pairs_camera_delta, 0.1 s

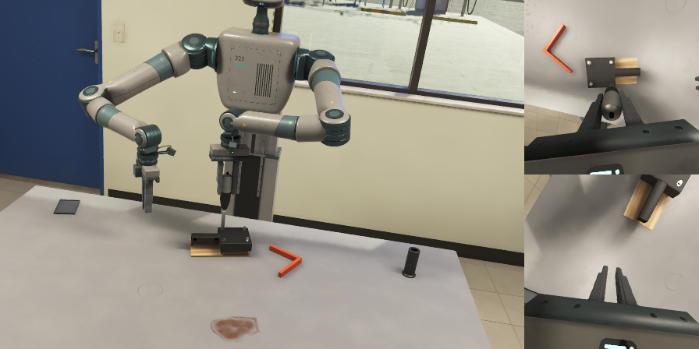R -395 112 1882, -9 92 39, 43 39 -81, 19. L -126 55 1917, -11 92 39, -96 1 -29, 37. Camera 1020, 10 -92 -39

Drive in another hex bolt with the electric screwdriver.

R: position x=+0 y=+0 z=+0 grip=-1 | L: position x=-1 y=+4 z=+2 rotation rx=+0.0 ry=+0.3 rz=-0.5 grip=-27
